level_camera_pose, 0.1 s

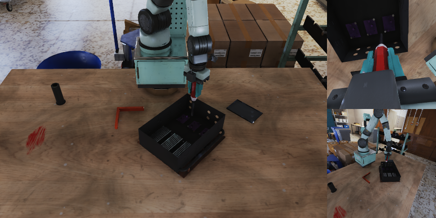R 132 703 878, 0 100 1, -73 0 68, 27. Camera 897, 0 67 74, 100 0 0
R533676470500600501427500568027

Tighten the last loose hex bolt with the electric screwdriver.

R532679471500600501427499568000
